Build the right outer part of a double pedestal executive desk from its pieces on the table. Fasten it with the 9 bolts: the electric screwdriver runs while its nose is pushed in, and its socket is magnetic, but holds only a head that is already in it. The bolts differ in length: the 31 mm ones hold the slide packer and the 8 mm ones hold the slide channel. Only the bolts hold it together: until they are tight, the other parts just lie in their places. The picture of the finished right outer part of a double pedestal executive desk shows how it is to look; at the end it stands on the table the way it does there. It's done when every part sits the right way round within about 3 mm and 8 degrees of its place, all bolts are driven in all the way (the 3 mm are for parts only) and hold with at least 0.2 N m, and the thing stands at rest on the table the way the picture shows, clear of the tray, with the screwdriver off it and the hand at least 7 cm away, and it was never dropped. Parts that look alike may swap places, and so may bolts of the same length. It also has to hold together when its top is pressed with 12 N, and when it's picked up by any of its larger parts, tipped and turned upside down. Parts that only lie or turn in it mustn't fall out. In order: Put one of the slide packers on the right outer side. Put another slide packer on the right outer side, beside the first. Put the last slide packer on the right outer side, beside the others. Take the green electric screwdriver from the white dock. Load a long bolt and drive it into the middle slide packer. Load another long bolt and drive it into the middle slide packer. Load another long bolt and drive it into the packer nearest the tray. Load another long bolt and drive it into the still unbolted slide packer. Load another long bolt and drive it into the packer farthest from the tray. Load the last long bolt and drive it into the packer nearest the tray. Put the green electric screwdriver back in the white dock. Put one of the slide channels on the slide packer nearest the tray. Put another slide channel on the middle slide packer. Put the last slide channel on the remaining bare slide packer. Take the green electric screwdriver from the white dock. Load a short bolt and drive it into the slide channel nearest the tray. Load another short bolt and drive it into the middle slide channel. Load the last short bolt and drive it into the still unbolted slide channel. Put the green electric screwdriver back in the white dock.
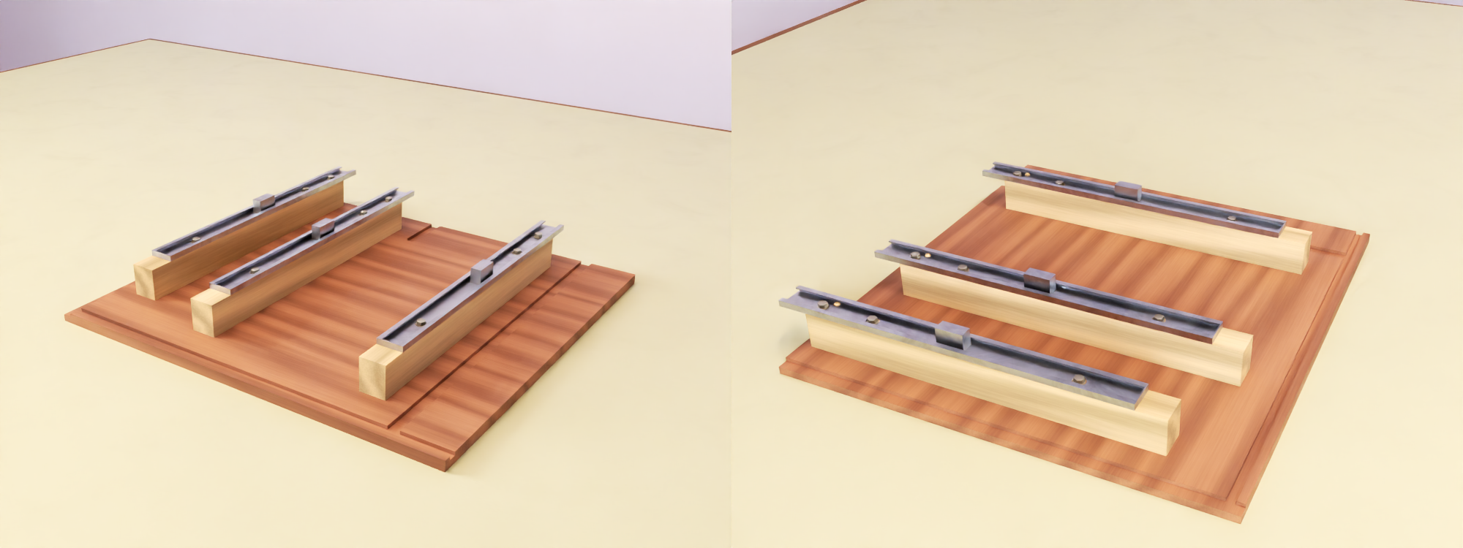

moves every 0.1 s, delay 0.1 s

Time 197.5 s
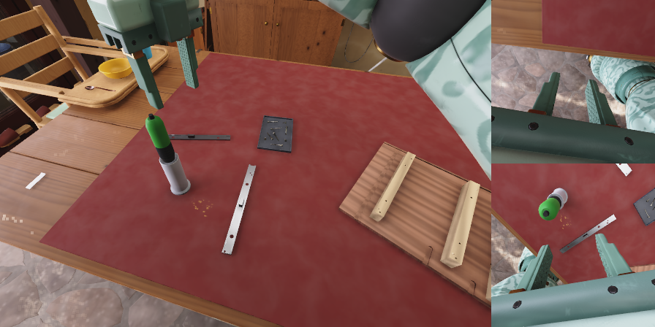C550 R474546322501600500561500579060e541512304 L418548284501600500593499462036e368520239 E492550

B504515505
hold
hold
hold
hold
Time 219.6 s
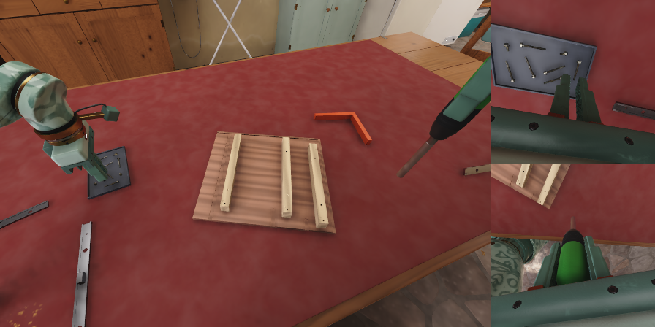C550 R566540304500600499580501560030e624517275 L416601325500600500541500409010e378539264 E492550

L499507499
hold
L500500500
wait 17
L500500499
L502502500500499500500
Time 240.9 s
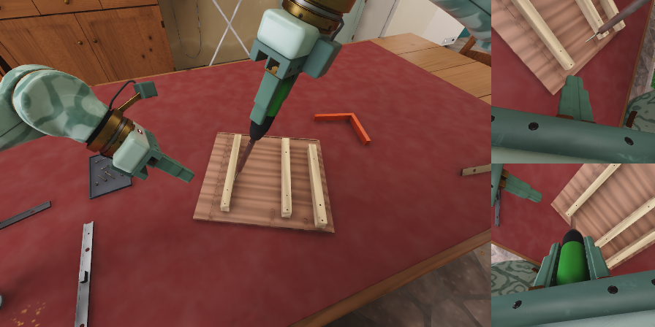C550 R509550315473596497563520575030e590524304 L476582309563578501550461422000e382549268 E492550

R532497497500513483500 L541510493480479506500
R522498497501509488500 L541510492481479507500
R512499498501506493500 L540511492482479507500
R505499499 L534509493485481506500
R501498499500500499500 L526507493488486505500
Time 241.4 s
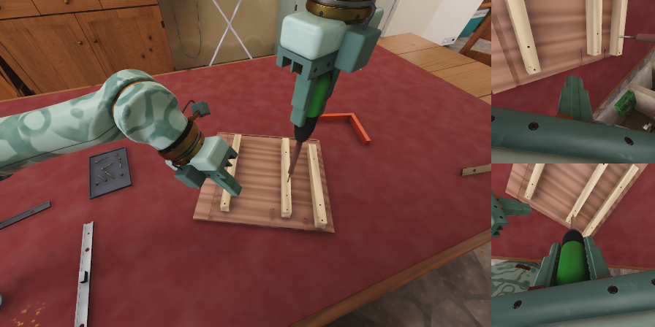C550 R523550313499600499579501561030e592514301 L498588305553585494578449465000e402551284 E492550

L518505495492490503500
R500499499 L511503497496494502500
hold
hold
L500499499
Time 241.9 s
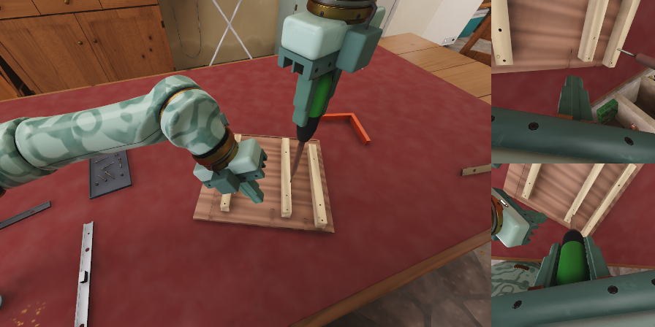C550 R524550313500600499579501561030e592514301 L507591303549587491585450485000e411552289 E492550

L500499499500500500500
hold
hold
hold
hold
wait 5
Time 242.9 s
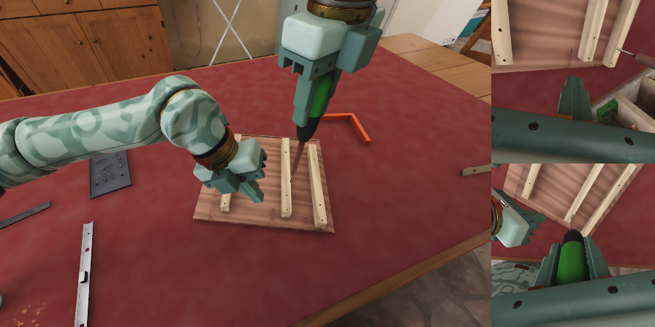C550 R524550313500600499579501561030e592514301 L507591303549587491585450485000e411552289 E492550

hold
hold
hold
hold
hold
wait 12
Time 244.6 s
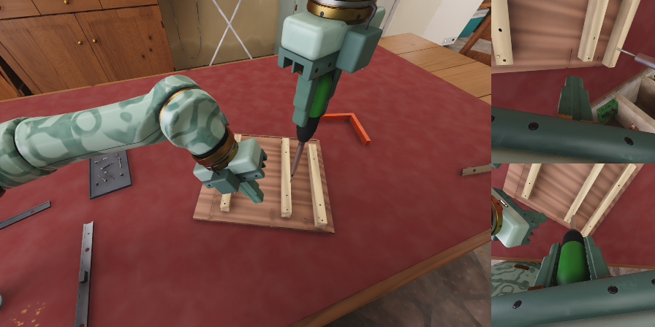C550 R524550313500600499579501561030e592514301 L507591303549587491585450485000e411552289 E492550

hold
hold
hold
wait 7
R500499499 L500501499
R500502499 L501505499
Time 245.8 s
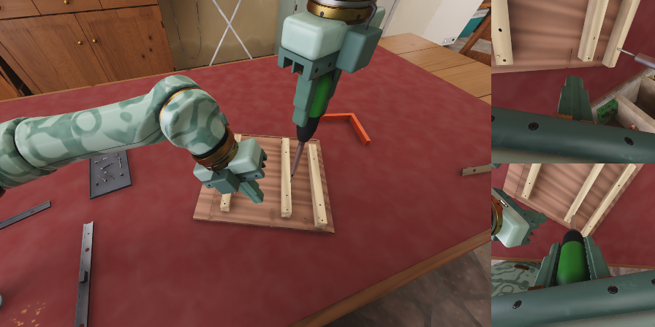C550 R524550313500600499579501561030e592514301 L507591303549587491585450485000e411552289 E492550

R500507500 L501511499
R500514501 L502519500
R499518500 L502526500
R500519499 L502530500
R500517499 L501528499
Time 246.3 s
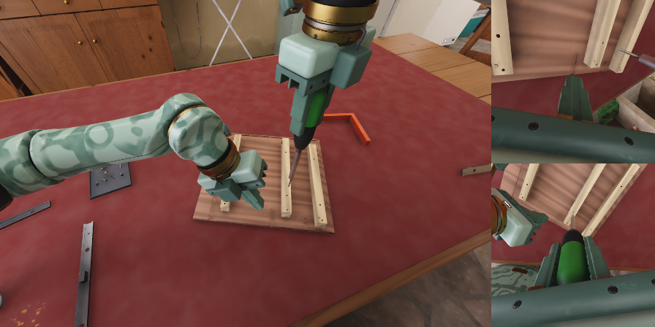C550 R524555313500600499579501561030e593517302 L508599303549587491585450485000e412557288 E492550

R500511499 L501520499
R501506498 L500513498
L499506499
R500499499
hold
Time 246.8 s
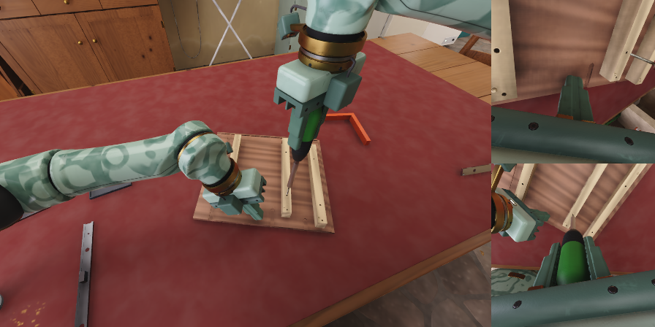C550 R524561313500600499580501561030e594521302 L508609302549587491585450485000e412562286 E492550

L500500499
hold
hold
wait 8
L500501499
hold
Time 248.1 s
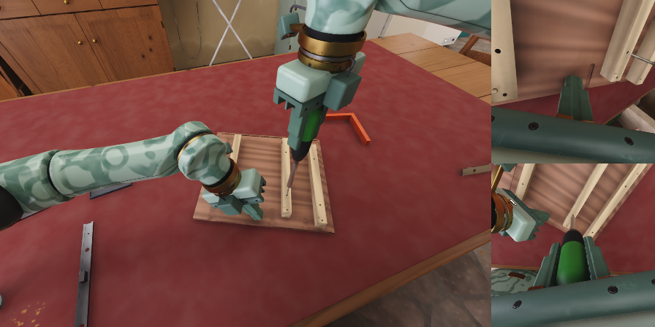C550 R524561313500600499579501561030e594521302 L508609303549587491585450485000e412562286 E492550

L500502499
L500503499
hold
hold
hold
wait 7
